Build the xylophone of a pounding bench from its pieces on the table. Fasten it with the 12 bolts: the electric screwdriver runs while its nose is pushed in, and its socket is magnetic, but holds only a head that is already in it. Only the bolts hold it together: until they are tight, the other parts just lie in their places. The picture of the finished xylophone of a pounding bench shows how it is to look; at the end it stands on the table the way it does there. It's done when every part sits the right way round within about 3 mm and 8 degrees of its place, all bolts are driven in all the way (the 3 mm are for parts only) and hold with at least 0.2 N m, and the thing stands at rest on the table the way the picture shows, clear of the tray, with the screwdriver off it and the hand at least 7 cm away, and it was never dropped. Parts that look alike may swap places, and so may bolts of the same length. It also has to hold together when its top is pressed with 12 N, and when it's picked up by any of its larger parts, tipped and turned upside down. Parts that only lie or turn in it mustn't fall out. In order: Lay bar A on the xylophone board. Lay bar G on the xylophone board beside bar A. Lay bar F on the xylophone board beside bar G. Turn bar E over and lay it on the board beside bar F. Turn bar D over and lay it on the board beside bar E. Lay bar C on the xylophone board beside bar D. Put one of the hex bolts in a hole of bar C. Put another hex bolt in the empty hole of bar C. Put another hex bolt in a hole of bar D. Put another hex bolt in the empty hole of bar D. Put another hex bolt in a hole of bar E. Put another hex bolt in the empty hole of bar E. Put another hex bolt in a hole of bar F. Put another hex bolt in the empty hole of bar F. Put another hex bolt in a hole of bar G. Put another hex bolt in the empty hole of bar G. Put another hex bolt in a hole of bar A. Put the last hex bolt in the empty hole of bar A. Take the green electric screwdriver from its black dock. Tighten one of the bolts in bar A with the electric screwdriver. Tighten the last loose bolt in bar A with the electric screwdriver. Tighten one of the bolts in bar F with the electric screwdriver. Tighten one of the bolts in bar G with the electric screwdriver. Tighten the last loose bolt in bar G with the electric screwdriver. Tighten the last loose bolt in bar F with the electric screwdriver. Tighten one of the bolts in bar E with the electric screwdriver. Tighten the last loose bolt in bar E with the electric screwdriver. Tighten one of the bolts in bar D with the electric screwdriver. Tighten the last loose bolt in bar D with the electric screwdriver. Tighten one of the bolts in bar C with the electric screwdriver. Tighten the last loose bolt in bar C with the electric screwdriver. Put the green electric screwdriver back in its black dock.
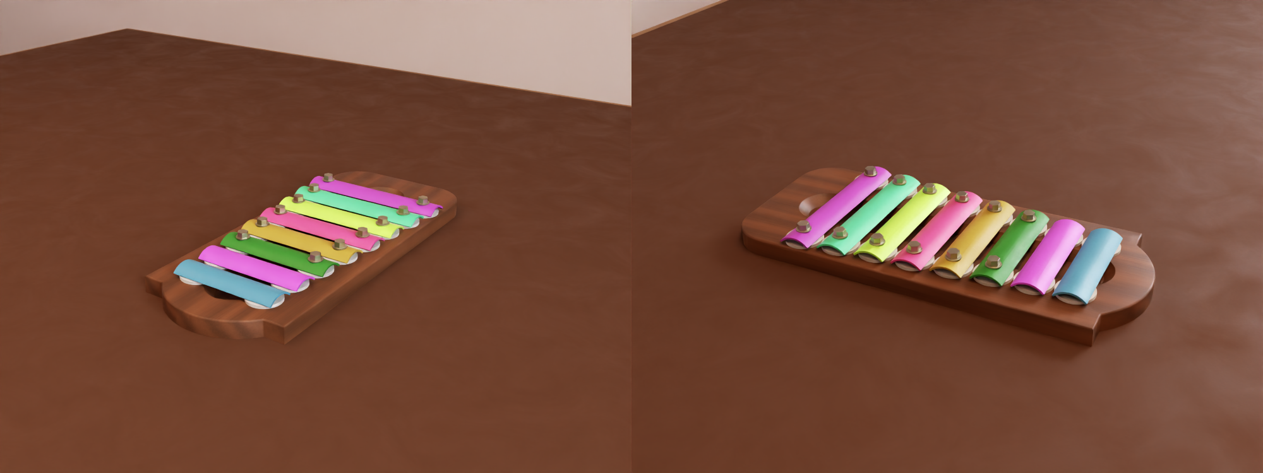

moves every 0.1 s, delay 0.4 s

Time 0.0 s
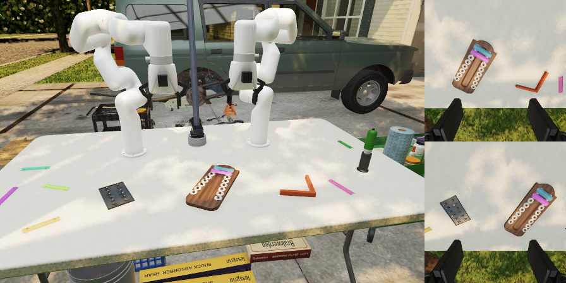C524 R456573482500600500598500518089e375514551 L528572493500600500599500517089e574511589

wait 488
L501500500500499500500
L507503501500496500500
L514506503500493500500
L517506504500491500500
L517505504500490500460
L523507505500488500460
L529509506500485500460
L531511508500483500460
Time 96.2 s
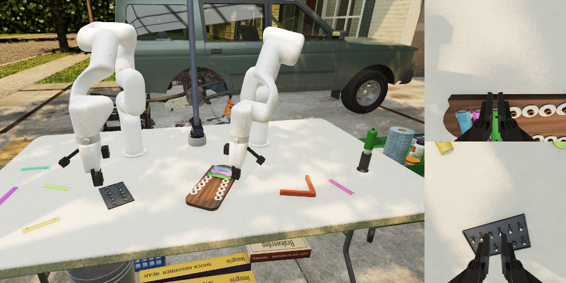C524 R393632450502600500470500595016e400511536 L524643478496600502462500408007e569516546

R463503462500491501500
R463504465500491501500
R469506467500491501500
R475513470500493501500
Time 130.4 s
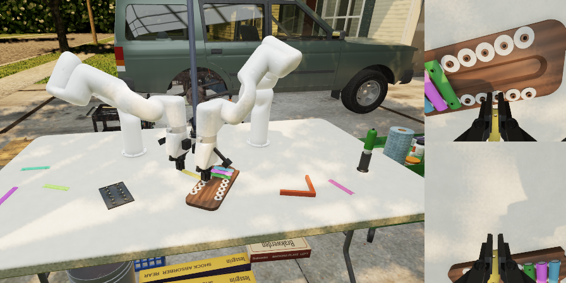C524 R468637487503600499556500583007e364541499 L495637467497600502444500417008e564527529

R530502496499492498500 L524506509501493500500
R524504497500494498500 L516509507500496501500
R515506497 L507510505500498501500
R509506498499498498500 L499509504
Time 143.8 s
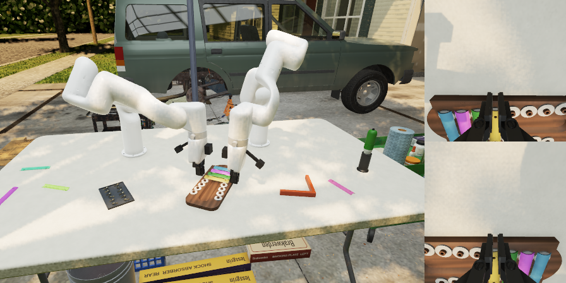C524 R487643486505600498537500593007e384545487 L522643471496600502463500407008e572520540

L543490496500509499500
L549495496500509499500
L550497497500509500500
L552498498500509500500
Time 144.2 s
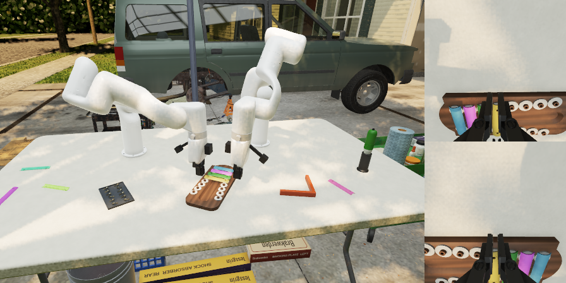C524 R487643486505600498537500593007e384545487 L526636470496600502461500408008e571516546

L550496497500509500500e509499508
L551498497500509499500
L553500497499510499500
L549501498500510500500
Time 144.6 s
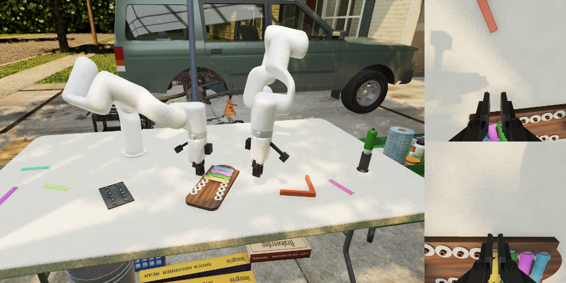C524 R487643486505600498537500593007e384545487 L547633469497600502448500415016e573514553

L548501497500509499500
L549502497500509499500e521506500
L551502497499509499500
L552502497499509500500
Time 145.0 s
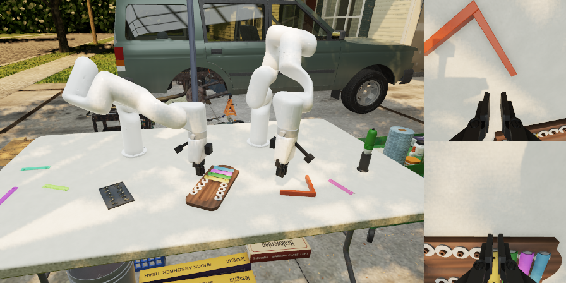C524 R487643486505600498537500593007e384545487 L569632467498600501436499423016e578514556

L551502495500510500500
L552503496500509499500
L547503496500509499500e524513499
L546504495500509499500
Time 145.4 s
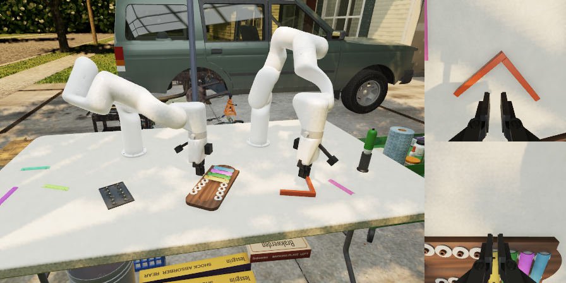C524 R487643486505600498537500593007e384545487 L591633466499600501426500433016e586516556

L546507495500509499500
L540512496500508499500
L531516499500506499500
L517516499
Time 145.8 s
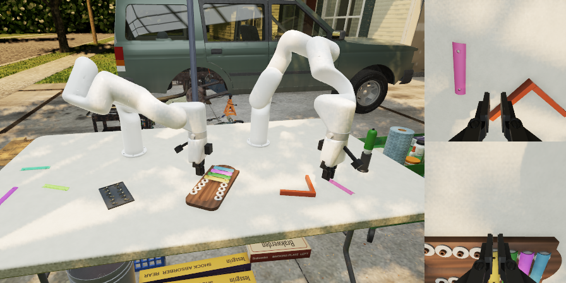C524 R487643486505600498537500593007e384545487 L613634464499600501417500445016e596521555

L507513498499501500500
L500507498
hold
hold
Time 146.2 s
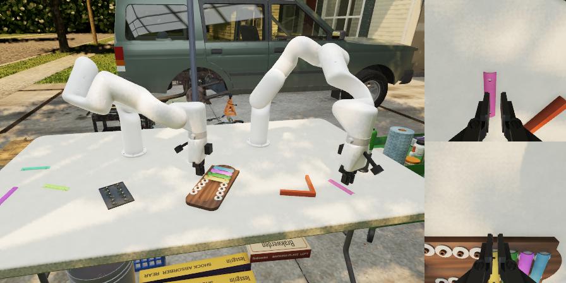C524 R487643486505600498537500593007e384545487 L630639462500600501411500455016e605528552

hold
hold
hold
hold
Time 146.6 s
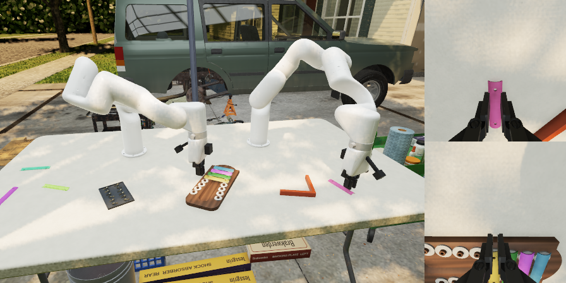C524 R487643486505600498537500593007e384545487 L632643462500600500410500456016e607530551

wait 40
R500499500 L500502501
R500497500 L500506501
R500492500 L500510502
R501487501 L500511501
R504483503500499500500 L499509501
R507482507 L498505503
R513482512 L497503506500499500500
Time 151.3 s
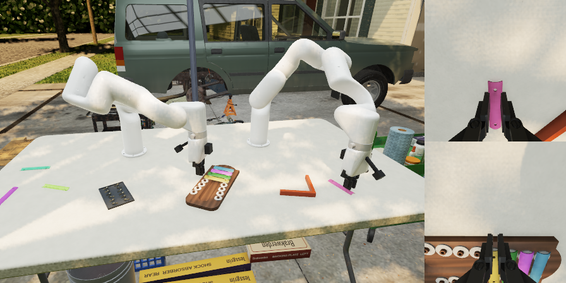C524 R487642486505600498537500593007e384544487 L632644462500600500410500456016e608530551

R518484518500499501500 L495503510500498500500e500497506
R519488519500499501500 L493503513501498500500
R520489519500499500500 L490503516501497500500
R516492517 L487503517500496500500
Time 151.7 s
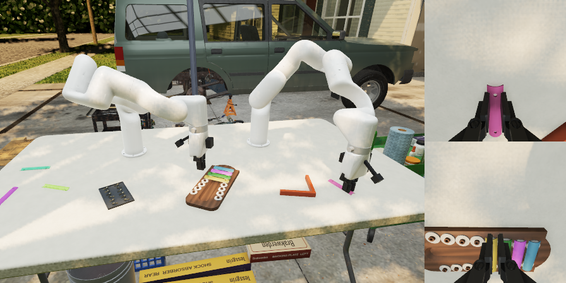C524 R488635487505600498536500593007e384542489 L632647462500600500410500456016e608531550

R514493513500499500500 L487503519500496501500
R509495509 L487503518501497501500
R506497506e504502498 L487503518501497500500
R504498503 L486503518501496500500
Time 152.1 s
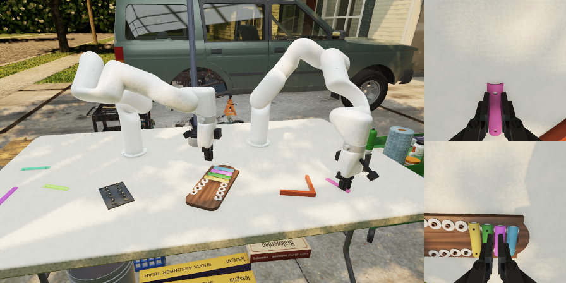C524 R496629495504600499535500594007e391540489 L629647467501600500412500453016e607529553

L486503519501496501500
R500500501 L485502518501496501500
L484502517500495501500
L483502516500495501500
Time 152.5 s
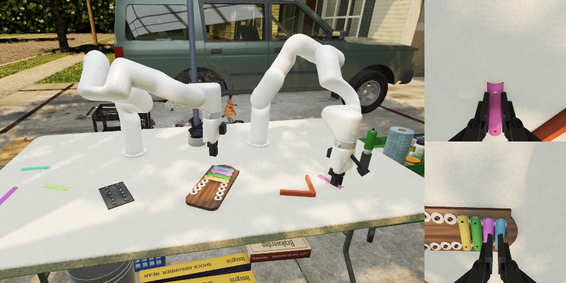C524 R501627500504600499534500594007e396540488 L624647474501600500414501448016e602524557

L484502516501496500500
L483502516501496500500
L483502516500495501500
L482502516500494501500
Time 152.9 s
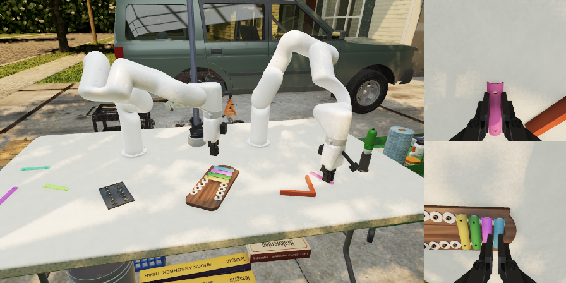C524 R502627500504600499534500594007e396540488 L619647481500600500418500443016e597520560

L481502515501495500500
L480502515501495500500
L480502516500494501500
L480502515500494501500
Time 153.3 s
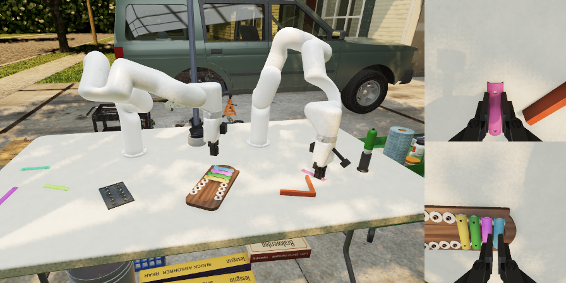C524 R501627500504600499534500594007e396540488 L612647488500600500422500437016e590516562

L478502514501494500500
L477502513501493500500
L476502511500493501500
L475502508500494501500
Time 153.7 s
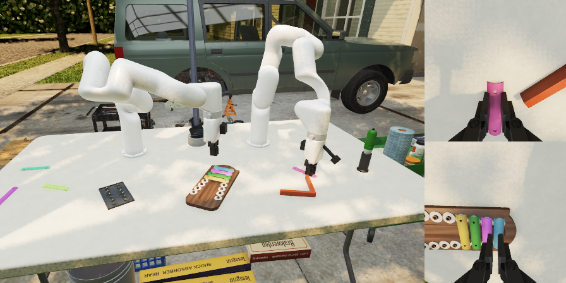C524 R501627500504600499534500594007e396540488 L605647494500600500428500430016e581513563

L474502505501494500500
L473502502501493500500
L473502498500493500500
L473502496500494501500e491500499
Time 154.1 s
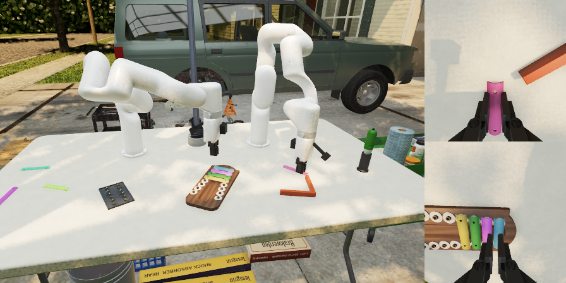C524 R501627500504600499534500594007e396540488 L596647498500600500436500423016e570511564

L474503494500494501500
L475502492500494500500
L474503490500495501500
L476502488500495501500
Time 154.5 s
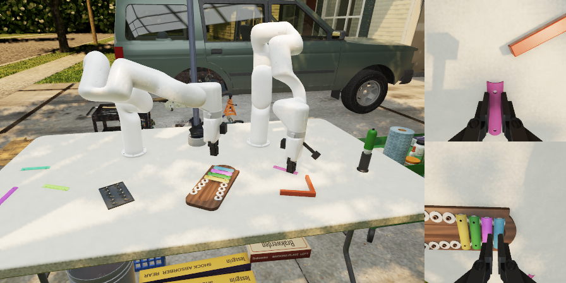C524 R501627500504600499534500594007e396540488 L585647499501600500444501417016e561510565

L477501486500495501500
L479502485499496501500
L481502483499496501500
L480503483499496500500
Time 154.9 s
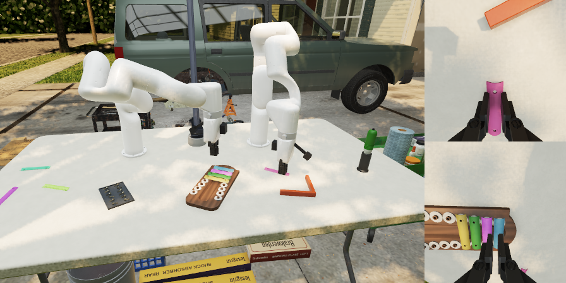C524 R501627500504600499534500594007e396540488 L576647495501600501452501412018e562511564

L481503484499496500500
L480503484499496501500
L481502484499497501500
L484502486499497501500e511507487
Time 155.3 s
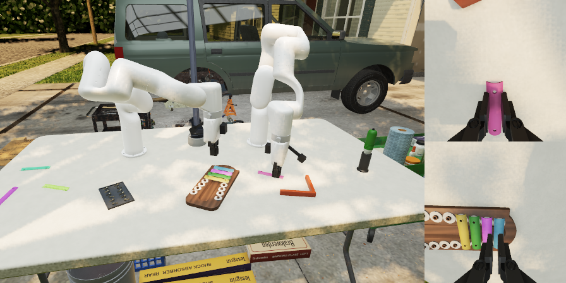C524 R501627500504600499534500594007e396540488 L567647489500600501458501409017e574512560

L488502488
L493502492499499500500
L495502495
hold
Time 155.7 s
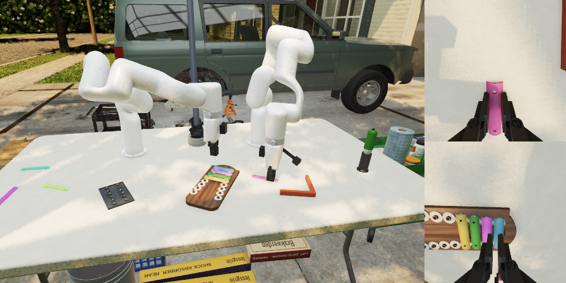C524 R501627500504600499534500594007e396540488 L560647482500600501463501407017e578514555

L497502498499500501500
hold
hold
hold
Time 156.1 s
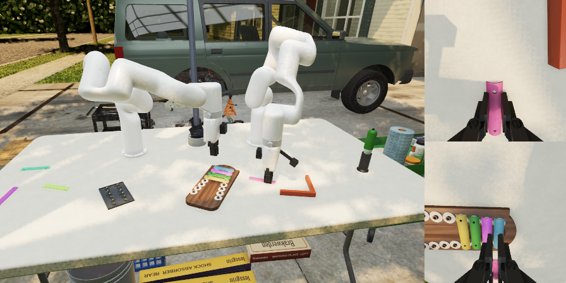C524 R501627500504600499534500594007e396540488 L558647479501600501465502406017e580516552

hold
hold
hold
hold
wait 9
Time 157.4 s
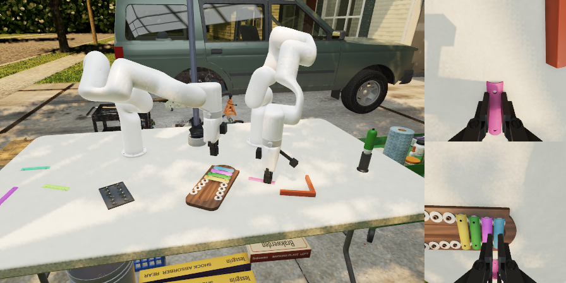C524 R501627500504600499534500594007e396540488 L557647479500600501465501406016e580516551

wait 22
L499500500
L499495500
L499486500
L499476499
L498475501
L496480502
L492488503
L488495504
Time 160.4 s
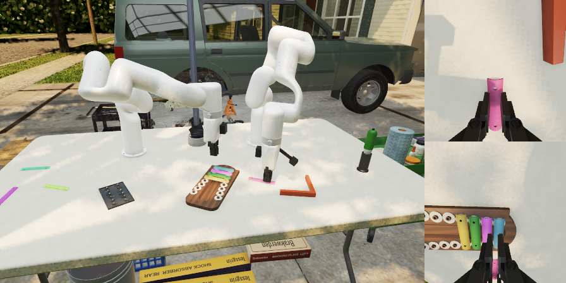C524 R501627500504600499534500594007e396540488 L557644479500600500465500406016e578514554

L490504506
L493512503e526503489
L496517501
L498517500
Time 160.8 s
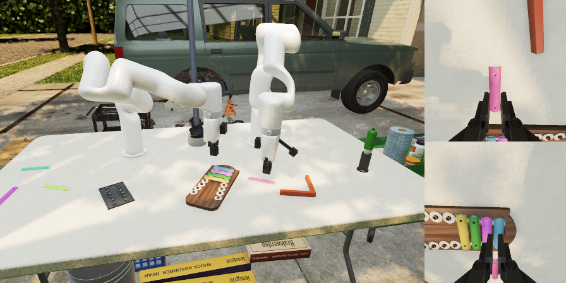C524 R501627500504600499534500594007e396540488 L554636479500600500465500406016e564511562

L498511500
L500505500
hold
hold
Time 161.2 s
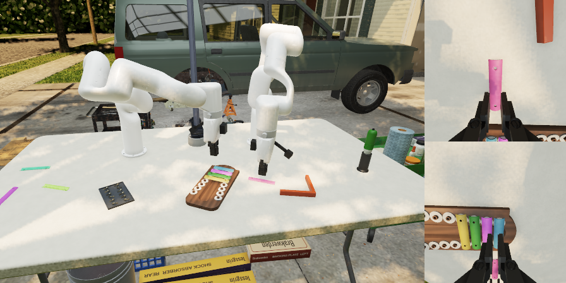C524 R501627500504600499534500594007e396540488 L551640481500600501466501406016e571512559

hold
hold
hold
hold
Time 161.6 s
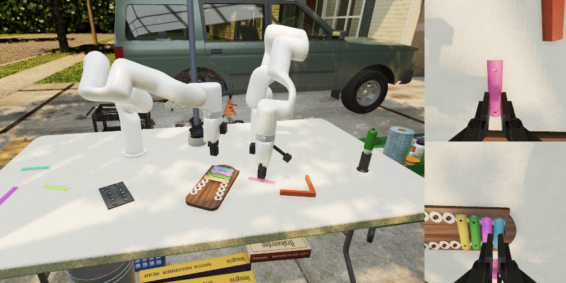C524 R501627500504600499534500594007e396540488 L551643481500600501465500406016e574513556

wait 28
L500501500
L500504500
L500508500
L500510500
L500510500
L501506499
L504503498
L511503496
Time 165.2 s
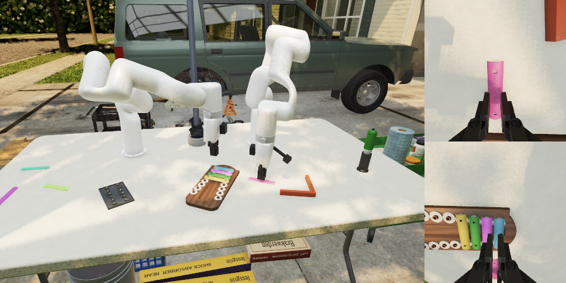C524 R501627500504600499534500594007e396540488 L551645481500600501465501406016e576514554

L519502493
L519502494
L512503497
L508503499
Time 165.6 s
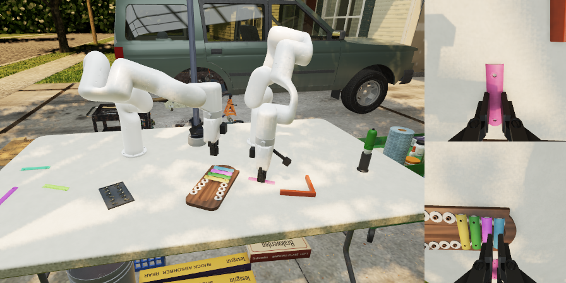C524 R501627500504600499534500594007e396540488 L551647481500600501465501406017e578515552

hold
hold
hold
hold
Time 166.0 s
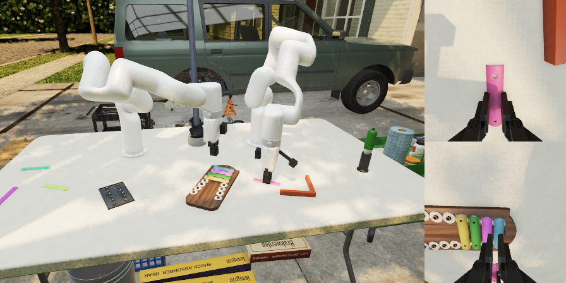C524 R501627500504600499534500594007e396540488 L556647478500600501465500406017e580516551

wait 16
R501500499 L502502501500499500504
R506501498 L502499501
R514502495 L503495501
R525504491 L503489499
R534506486500500500523 L508486497500500500509e496496511
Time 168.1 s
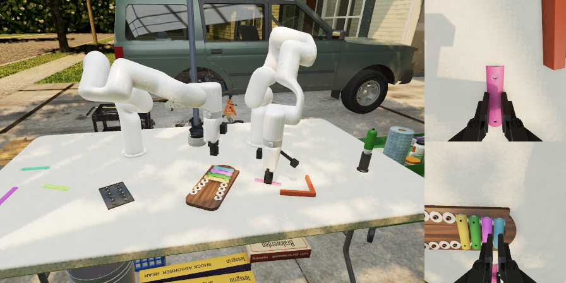C524 R501627500504600499534500594007e396540488 L557647478500600500465500406017e580516551

R541508486 L514488495501501501500
R546510485 L521491492
R548513485 L527495489501500502500
R545517484499501499500e541525500 L530500488501500503500
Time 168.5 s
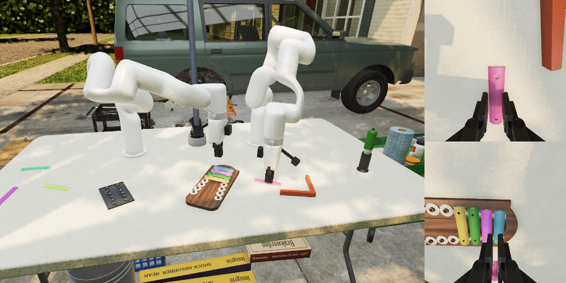C524 R508628497504600499534500594007e403541487 L559645478500600500466500406021e578515554

R533523487 L526504491
R523527491 L518507494
R511522496 L509508497
R503513499 L502506499500500500500
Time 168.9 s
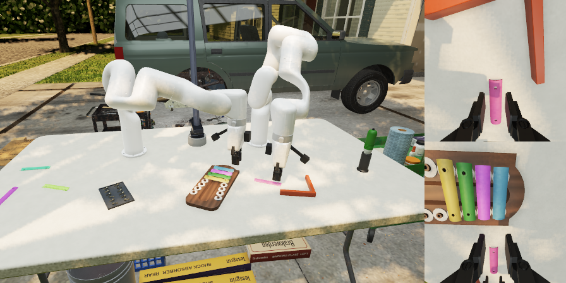C524 R528632491503600499534499594030e421548486 L567641474498600501465500406030e581515555

R501507500
L499501500
hold
hold
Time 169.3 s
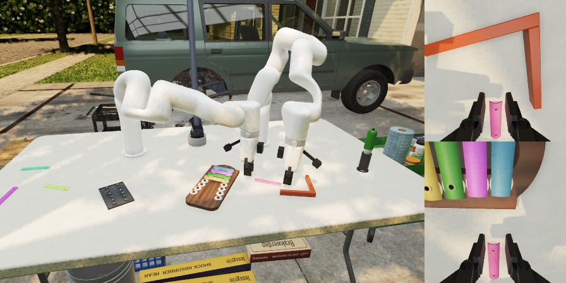C524 R538642487504600499535500594030e432557486 L575643472496600502465500406030e587518553

L500500500
hold
hold
hold
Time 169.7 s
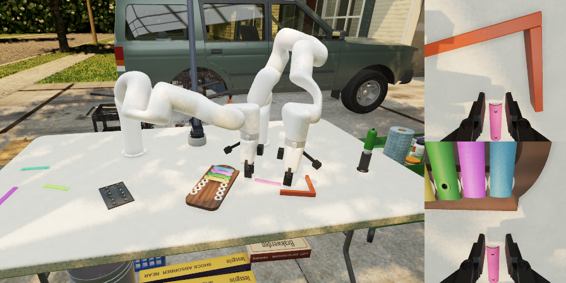C524 R538644487504600498535500594030e432558486 L575644472496600502465500406030e588518552

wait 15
R500500500500500500479 L500500500500500500479
R501502499 L500502501
R503505499 L500505502
R503507499 L499507502
R502507499500499500500 L500507501
R502505498 L499505500
